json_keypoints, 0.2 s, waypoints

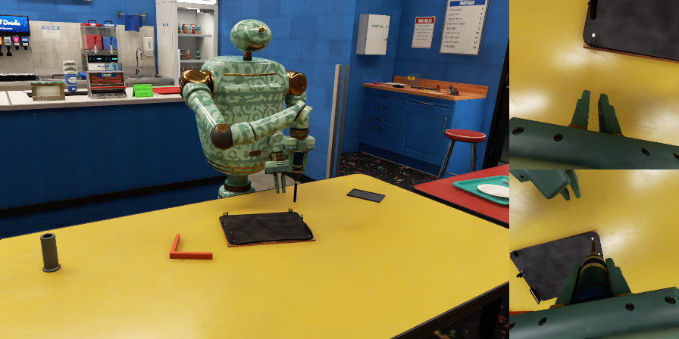R 424 16 199, 2 -1 -100, 33 94 0, 36. L 297 38 66, 41 -12 -90, -38 -92 -5, 15. Base. Camera 1611 -907 661, -81 50 -30, 52 85 3
{"right": {"points": [421.9, 16.4, 319.2, 414.7, -10.8, 199.3, 433.4, 42.1, 199.3]}, "left": {"points": [248.1, 51.8, 174.2, 290.8, 21.6, 64.8, 304.0, 53.5, 66.6]}, "base": [0.0, 0.0, 0.000]}

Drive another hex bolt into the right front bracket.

{"right": {"points": [421.9, 16.4, 320.2, 420.7, 6.2, 200.2, 427.4, 25.1, 200.2]}, "left": {"points": [247.7, 95.7, 178.9, 281.1, 74.5, 64.8, 292.3, 100.6, 66.8]}, "base": [0.0, 0.1, 0.000]}
